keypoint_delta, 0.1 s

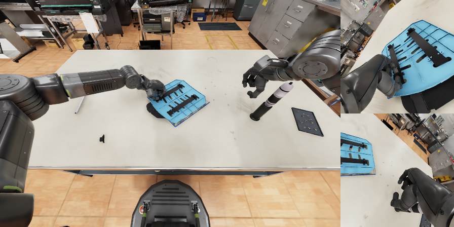R 303 318 338, 0 100 0, 1 0 100, 16, tips 17 26 106, 17 69 108, 6 43 74, -10 40 66, -21 39 60. L -62 469 447, 5 100 4, -75 7 -66, 0, tips 17 -34 106, 19 -55 108, 7 -44 66, -10 -41 59, -22 -41 53. Base. Camera 1250, 0 81 59, 100 0 0

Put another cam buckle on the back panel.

R500500500500500495500500504t500500500m500500500r500500499l500500500 L500500500496501497503500503t500503500i500497500m500500500r500500500l500500500 B500500500
